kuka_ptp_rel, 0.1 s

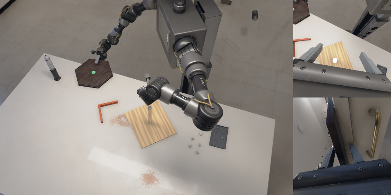R joints 37 39 -85 56 26 55 -27, 569 -227 6, 41 91 0, 0 0 -100, 44. L joints -33 98 47 137 -66 47 -133, 284 325 312, -22 -60 -77, -94 34 0, 110. Torso joints 734. Base. Camera 461 1077 1402, -11 -55 -83, -97 23 -3

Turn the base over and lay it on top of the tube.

; hold
